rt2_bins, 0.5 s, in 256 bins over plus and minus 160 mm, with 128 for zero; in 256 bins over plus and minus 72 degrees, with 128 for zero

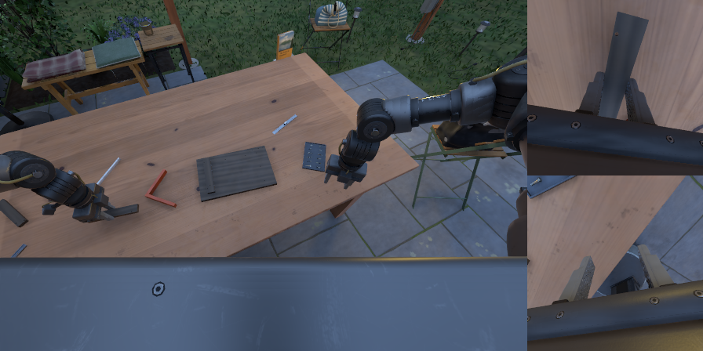R 449 -258 115, 0 -1 -100, -33 -94 1, 59. L 357 544 60, 0 0 -100, 97 23 0, 29. Base. Head 0 60. Camera 111 0 745, 50 0 -86, 0 -100 0

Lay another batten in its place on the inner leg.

0 126 126 128 128 127 127 118 131 126 128 128 128 128 216 128 128 128 128 128
